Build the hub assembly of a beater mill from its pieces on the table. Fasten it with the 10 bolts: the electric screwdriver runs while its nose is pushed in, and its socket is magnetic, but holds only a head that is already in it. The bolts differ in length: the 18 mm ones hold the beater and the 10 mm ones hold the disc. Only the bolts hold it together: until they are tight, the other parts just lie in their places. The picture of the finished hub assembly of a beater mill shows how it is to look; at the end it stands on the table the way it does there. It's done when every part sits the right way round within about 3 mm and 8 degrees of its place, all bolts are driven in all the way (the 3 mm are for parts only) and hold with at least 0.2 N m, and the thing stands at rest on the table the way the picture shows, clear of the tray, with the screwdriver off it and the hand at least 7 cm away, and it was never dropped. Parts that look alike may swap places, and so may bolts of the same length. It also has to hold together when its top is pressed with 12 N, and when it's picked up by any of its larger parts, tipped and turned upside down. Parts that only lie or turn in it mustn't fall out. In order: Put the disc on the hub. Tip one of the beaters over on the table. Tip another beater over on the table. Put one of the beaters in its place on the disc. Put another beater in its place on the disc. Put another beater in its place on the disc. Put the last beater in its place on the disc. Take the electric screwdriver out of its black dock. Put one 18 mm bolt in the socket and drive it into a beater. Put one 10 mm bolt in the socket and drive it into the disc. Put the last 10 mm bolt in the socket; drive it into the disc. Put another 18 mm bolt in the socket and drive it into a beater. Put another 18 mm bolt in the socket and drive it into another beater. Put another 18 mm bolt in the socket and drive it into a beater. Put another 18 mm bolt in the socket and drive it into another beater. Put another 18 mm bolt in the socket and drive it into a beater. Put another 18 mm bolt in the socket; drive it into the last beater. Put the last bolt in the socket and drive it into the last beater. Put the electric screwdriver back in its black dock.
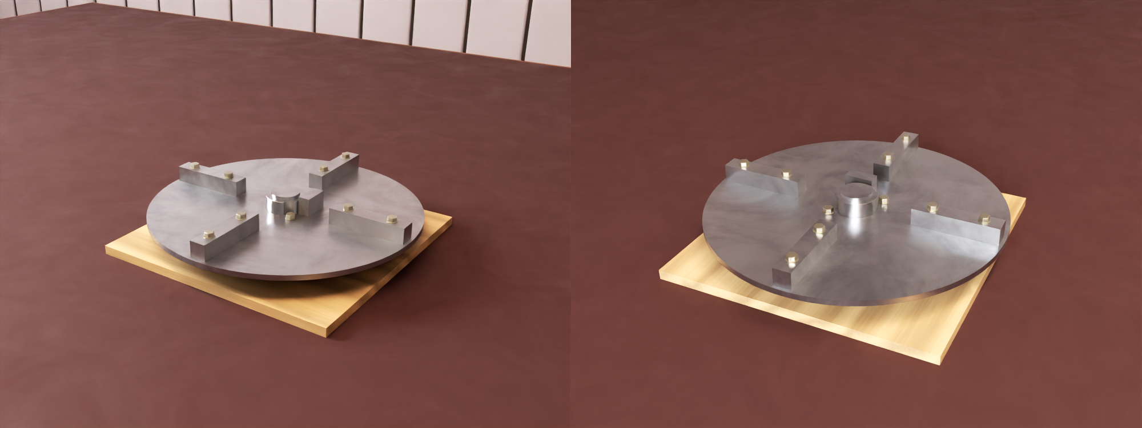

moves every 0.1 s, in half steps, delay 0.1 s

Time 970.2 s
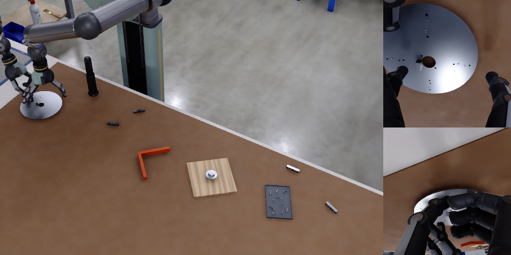C546 R325856645532591474570495571000t500500645i523511608m500511608r477511608e285746723 L351852634500599489596502527123t500572645i523401632m500431647r477401632e413747621

R501512499
R504514501
R504516504t500498501
R506520506t500496502
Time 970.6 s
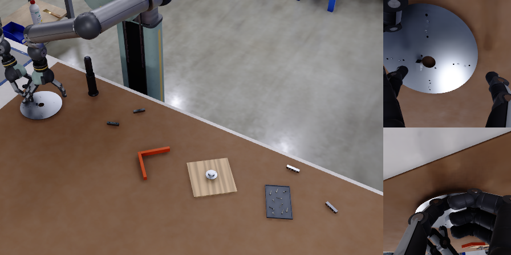C546 R325858644532591474570496571000t500503643i523511608m500511608r477511608e285748722 L351851634500599489596502527123t500572645i523401632m500431647r477401632e413747621

R506522508t500495503
R507524510
R507524510
R507518510
